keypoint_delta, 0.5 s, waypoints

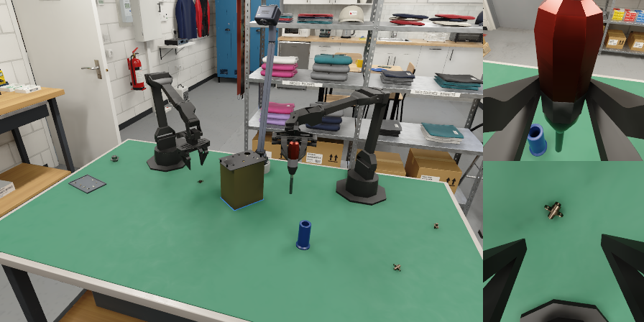R -204 656 1251, -1 100 2, -73 1 -68, 62. L 166 449 905, -15 32 -94, -99 2 17, 33. Camera 1507, 0 45 89, 100 0 0

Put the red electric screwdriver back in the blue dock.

R500500500 L524536437546498486538500506
